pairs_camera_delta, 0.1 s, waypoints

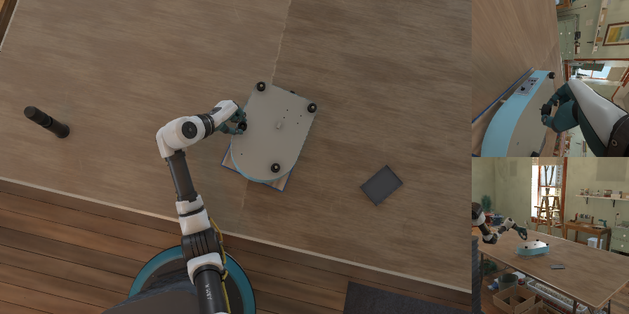R 15 -94 1164, 67 34 66, 29 -94 19, 12, tips 15 27 124, 15 63 126, 7 45 63, -10 43 56, -22 41 51. Base. Camera 1259, 0 -19 -98

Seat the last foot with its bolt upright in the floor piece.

position x=+0 y=+28 z=-5 rotation rx=+0.2 ry=-4.0 rz=-22.3 grip=-12 thumb thumb_x=+1 thumb_y=+19 thumb_z=-5 index index_x=+3 index_y=-18 index_z=-7 ring ring_x=+0 ring_y=+0 ring_z=+0 little little_x=+0 little_y=+0 little_z=+0 | base forward=+0 left=+0 turn_left=+0.0
